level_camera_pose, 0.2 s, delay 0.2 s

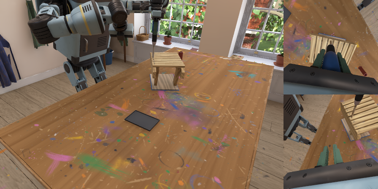R -87 246 959, 6 78 62, 100 0 -10, 15. L 83 221 1138, -2 100 -1, -1 1 100, 36. Base. Camera 563, 1 50 86, 100 -2 0
R478562490506578562600500490015 L521555535498600499499501600036 B500500500

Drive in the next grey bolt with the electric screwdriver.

L521555535498600499499501600000
